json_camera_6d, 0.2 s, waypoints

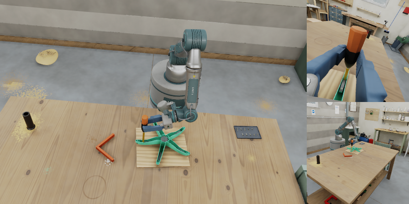R -51 112 1475, -98 21 6, -11 -70 71, 31. Base. Camera 1283, 6 -71 -70
{"arm": {"position": [-0.051, 0.112, 1.475], "rotation": [-0.189, -0.685, -0.704, -0.107, -0.698, 0.708], "gripper": 0.031}, "base": [0.000, 0.000, 0.000]}

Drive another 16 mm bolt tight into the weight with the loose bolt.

{"arm": {"position": [-0.051, 0.113, 1.476], "rotation": [-0.191, -0.685, -0.703, -0.107, -0.697, 0.709], "gripper": 0.022}, "base": [0.000, 0.000, 0.000]}
